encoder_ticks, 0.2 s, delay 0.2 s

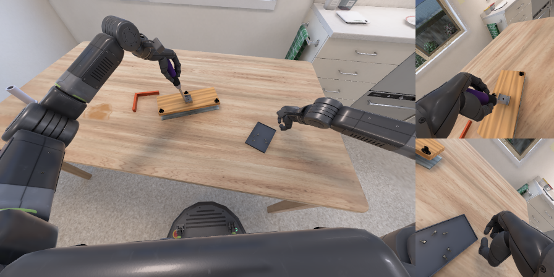R joints 77 75 -89 116 45 -55 63, 471 -352 57, 0 1 -100, 99 -12 0, 1, tips 17 36 106, 18 59 108, 7 44 74, -10 40 66, -21 39 60. L joints 79 29 -56 76 70 -68 8, 638 102 202, 1 -14 -99, -84 54 -8, 22, tips 18 -29 124, 23 -65 125, 6 -67 125, -10 -42 57, -22 -42 51. Torso joints 242. Base. Head -3 53. Camera 108 -6 555, 53 -3 -85, -6 -100 0
2921,2905,1031,3366,2555,1419,2768,1,17,36,106,18,59,108,7,44,74,-10,40,66,-21,39,60,2947,2372,1408,2908,2844,1273,2142,22,18,-29,124,23,-65,125,6,-67,125,-10,-42,57,-22,-42,51,242,0,0,2048,2010,2649

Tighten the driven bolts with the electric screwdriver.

2921,2905,1031,3365,2555,1419,2768,1,17,35,106,18,59,108,6,44,74,-10,40,66,-21,39,60,2871,2435,1471,2942,2912,1349,2099,8,21,-51,116,22,-56,122,6,-57,121,-10,-43,56,-21,-42,51,242,0,0,2048,2009,2649
